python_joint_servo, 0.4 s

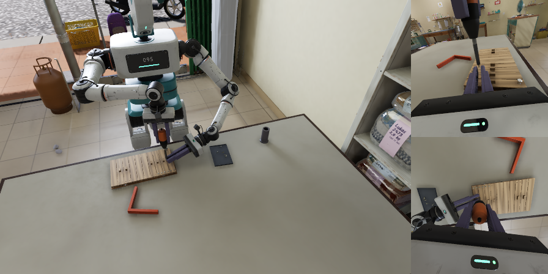R joints 91 10 -86 80 -89 94 -96, 478 -2 955, 0 0 -100, -23 -97 0, 38. L joints 29 39 -57 86 -47 36 -95, 474 9 818, 23 -94 -24, -97 -24 0, 9. Torso joints 358. Base. Camera 1398 -36 1761, -73 18 -66, 26 97 -2
right.servo_j([1.592, 0.181, -1.499, 1.405, -1.562, 1.649, -1.679])
right.gripper.move(0.038)
left.servo_j([0.506, 0.679, -0.999, 1.503, -0.827, 0.628, -1.662])
left.gripper.move(0.009)
torso.move(0.358)
base.move(0.000, 0.000, 0.000)

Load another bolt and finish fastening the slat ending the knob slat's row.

right.servo_j([1.594, 0.181, -1.497, 1.405, -1.561, 1.651, -1.678])
right.gripper.move(0.028)
left.servo_j([0.504, 0.686, -0.998, 1.511, -0.827, 0.627, -1.660])
left.gripper.move(0.010)
